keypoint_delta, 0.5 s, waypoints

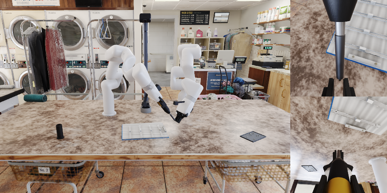R 105 386 1219, 56 79 26, -42 0 91, 36. L 231 521 1276, -53 81 -25, -42 0 91, 14. Camera 627, 0 27 96, 100 0 0

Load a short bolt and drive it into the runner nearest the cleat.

R522475587431535508454538438 L577499506509503485526518515
